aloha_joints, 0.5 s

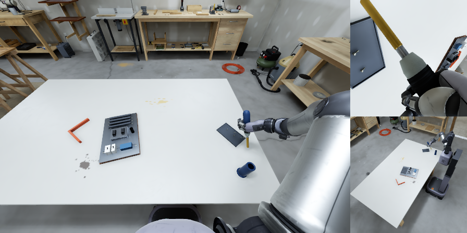R joints 132 29 -31 90 -108 63 -50, 520 -364 901, 88 5 -48, -25 89 -37, 0, tips 14 53 100, 17 61 105, 4 33 101, -11 49 102. Torso joints 740. Base. Head 0 50. Camera 129 -3 1409, 65 0 -76, 0 -100 0
[2.302, 0.509, -0.533, 1.573, -1.879, 1.103, -0.871, 0.00, 0.014, 0.053, 0.100, 0.017, 0.061, 0.105, 0.004, 0.033, 0.101, -0.011, 0.049, 0.102, 0.740, 0.000, 0.000, 0.000, -0.001, 0.866]

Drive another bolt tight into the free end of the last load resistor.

[2.178, 0.633, -0.416, 1.373, -1.875, 1.243, -0.890, 0.00, 0.015, 0.068, 0.089, 0.017, 0.054, 0.104, 0.005, 0.027, 0.098, -0.011, 0.049, 0.102, 0.740, 0.000, 0.000, 0.000, 0.000, 0.866]
